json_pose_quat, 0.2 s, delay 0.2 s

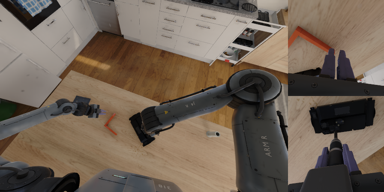R 263 -16 215, 0 0 -100, 73 69 0, 30. L 324 361 86, 16 -31 -94, 98 19 11, 11. Base. Head 10 68. Camera 216 10 857, 37 7 -93, 18 -98 0
{"right": {"position": [0.263, -0.016, 0.215], "rotation": [0.000, 0.396, 0.918, 0.002], "gripper": 0.030}, "left": {"position": [0.324, 0.361, 0.086], "rotation": [0.165, 0.634, 0.753, -0.068], "gripper": 0.011}, "base": [0.000, 0.000, 0.000], "head": [0.176, 1.185]}

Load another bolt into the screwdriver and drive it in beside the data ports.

{"right": {"gripper": 0.001}, "left": {"position": [0.336, 0.421, 0.082], "rotation": [0.108, 0.420, 0.899, -0.066]}, "head": [0.179, 1.186]}
